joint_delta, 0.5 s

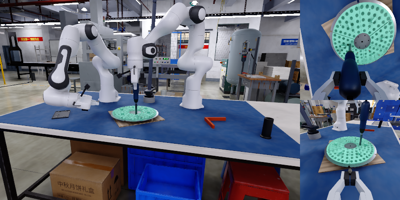R joints -10 38 7 117 54 91 23, 496 -212 103, -47 86 -18, 88 48 0, 2. L joints 3 6 39 133 -6 43 -30, 442 18 206, 0 1 -100, -97 -25 0, 36. Camera 1406 326 380, -95 -21 -24, -22 97 1

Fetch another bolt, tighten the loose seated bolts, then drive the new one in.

R498500503505506501496498 L501502499503496494504491
